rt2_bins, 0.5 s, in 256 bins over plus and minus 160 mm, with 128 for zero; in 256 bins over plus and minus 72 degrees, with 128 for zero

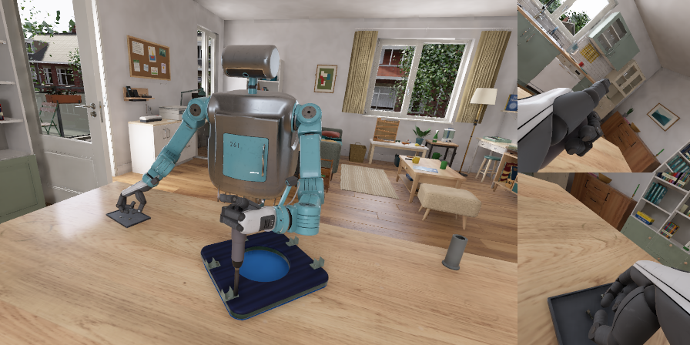R 417 -349 17, 25 6 -97, 35 -94 3, 0, tips 18 36 106, 18 59 108, 6 43 74. L 645 120 245, -1 -100 6, -100 0 -5, 0, tips 65 -95 80, 22 -33 65, 5 -30 62. Base. Camera 1108 356 497, -91 -27 -30, -31 95 7

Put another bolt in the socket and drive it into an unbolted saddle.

0 132 132 117 128 128 128 255 128 128 128 128 128 128 128 128 128 128 128 139 128 128 128 255 128 128 128 128 128 128 128 128 128 128 128 128
